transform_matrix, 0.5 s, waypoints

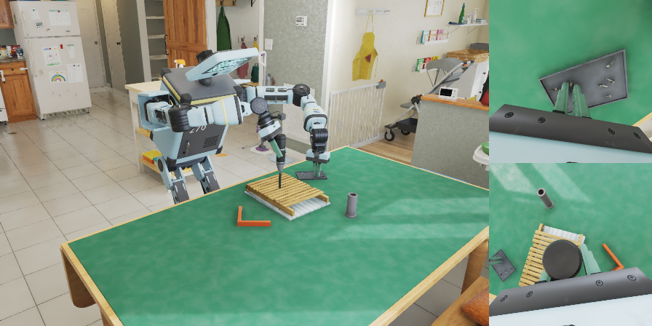R 673 -5 267, 45 22 -87, 43 -90 0, 36. L 531 390 17, 0 0 -100, -92 -38 0, 9. Base. Camera 1716 -1017 804, -73 57 -37, 62 78 0
right matrix: 0.783 0.429 0.451 0.673 0.369 -0.903 0.219 -0.005 0.501 -0.005 -0.865 0.267; gripper: 0.036
left matrix: 0.383 -0.924 -0.001 0.531 -0.924 -0.383 0.002 0.390 -0.002 0.000 -1.000 0.017; gripper: 0.009
base: 0.000 0.000 0.000

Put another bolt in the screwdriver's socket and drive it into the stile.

right matrix: 0.782 0.429 0.452 0.672 0.369 -0.903 0.219 -0.005 0.503 -0.005 -0.864 0.268; gripper: 0.026
left matrix: 0.384 -0.923 -0.001 0.531 -0.923 -0.384 0.000 0.391 -0.001 0.001 -1.000 0.015; gripper: 0.000
